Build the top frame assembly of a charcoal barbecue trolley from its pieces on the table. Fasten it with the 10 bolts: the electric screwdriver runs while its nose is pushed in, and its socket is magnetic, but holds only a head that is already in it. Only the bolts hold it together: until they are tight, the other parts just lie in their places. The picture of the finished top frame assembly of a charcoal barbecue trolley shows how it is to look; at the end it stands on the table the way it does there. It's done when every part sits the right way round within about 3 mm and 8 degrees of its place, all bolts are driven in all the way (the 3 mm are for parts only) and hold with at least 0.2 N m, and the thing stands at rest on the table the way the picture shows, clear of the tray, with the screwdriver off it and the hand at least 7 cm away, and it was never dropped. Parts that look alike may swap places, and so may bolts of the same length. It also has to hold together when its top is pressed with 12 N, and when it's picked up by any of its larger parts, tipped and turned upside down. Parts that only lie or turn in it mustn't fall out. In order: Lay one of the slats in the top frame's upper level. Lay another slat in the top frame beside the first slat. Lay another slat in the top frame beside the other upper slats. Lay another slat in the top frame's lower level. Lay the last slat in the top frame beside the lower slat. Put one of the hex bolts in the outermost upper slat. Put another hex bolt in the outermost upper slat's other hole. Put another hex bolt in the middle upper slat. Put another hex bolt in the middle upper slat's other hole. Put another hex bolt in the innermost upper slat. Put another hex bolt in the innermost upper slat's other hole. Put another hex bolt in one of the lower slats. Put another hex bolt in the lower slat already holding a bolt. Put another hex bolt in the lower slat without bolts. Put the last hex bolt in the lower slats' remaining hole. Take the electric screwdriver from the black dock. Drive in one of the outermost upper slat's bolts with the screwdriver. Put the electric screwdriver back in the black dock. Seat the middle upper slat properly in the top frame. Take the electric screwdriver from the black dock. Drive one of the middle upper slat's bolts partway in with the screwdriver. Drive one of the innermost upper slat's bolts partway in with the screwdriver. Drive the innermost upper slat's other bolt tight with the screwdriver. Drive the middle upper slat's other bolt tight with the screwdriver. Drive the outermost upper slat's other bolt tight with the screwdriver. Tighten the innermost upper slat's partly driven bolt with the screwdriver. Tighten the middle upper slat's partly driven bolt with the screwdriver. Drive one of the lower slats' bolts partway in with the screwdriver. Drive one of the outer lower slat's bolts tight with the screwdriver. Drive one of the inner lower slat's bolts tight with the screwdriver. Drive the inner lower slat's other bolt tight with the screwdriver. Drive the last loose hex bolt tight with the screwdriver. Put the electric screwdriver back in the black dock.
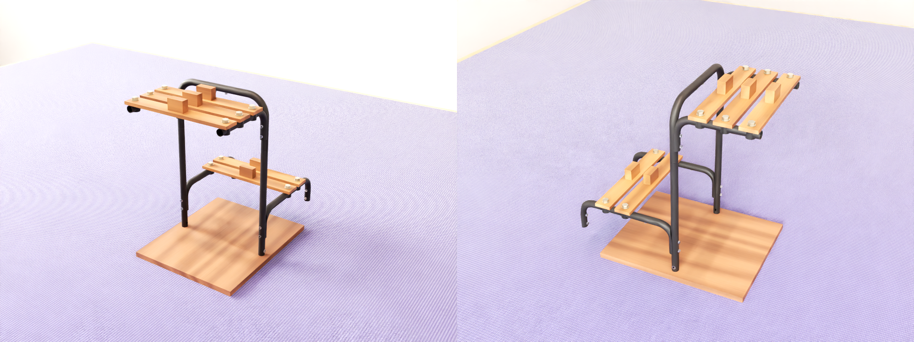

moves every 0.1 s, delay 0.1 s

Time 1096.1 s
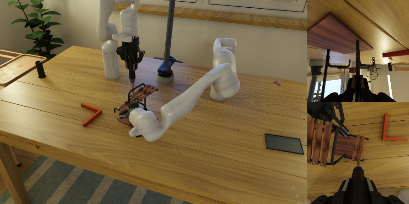C534 R478640532500600495413502549031e455529601 L472680496470541586405497468006e565619461

hold
hold
hold
hold
hold
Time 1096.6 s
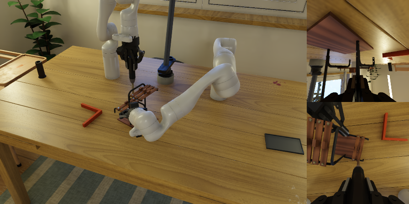C534 R478640532500600495413502549031e455529601 L472680496470541586405497468006e565619461

hold
hold
hold
R500501500
R501503500
